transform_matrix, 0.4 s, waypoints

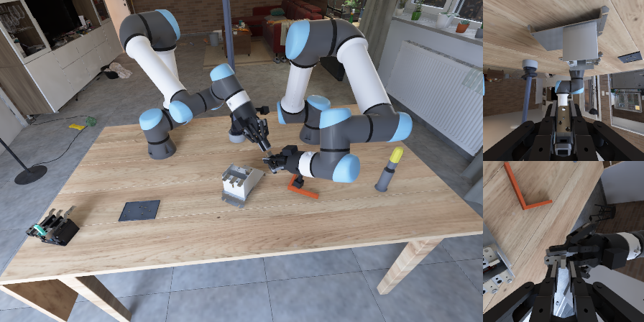R 456 78 280, 52 44 -73, 56 47 68, 16. L 483 101 229, -70 -59 -40, 64 -77 0, 17. Camera 1102 -23 760, -76 2 -65, 8 100 -6
right matrix: -0.643 0.565 0.517 0.456 0.766 0.469 0.440 0.078 0.006 0.679 -0.734 0.280; gripper: 0.016
left matrix: 0.306 0.640 -0.705 0.483 0.255 -0.768 -0.587 0.101 -0.917 0.000 -0.398 0.229; gripper: 0.017

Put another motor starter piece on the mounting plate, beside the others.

right matrix: -0.643 0.559 0.524 0.463 0.766 0.469 0.440 0.085 0.000 0.684 -0.730 0.270
left matrix: 0.305 0.640 -0.705 0.483 0.255 -0.768 -0.587 0.101 -0.917 0.000 -0.398 0.229; gripper: 0.000
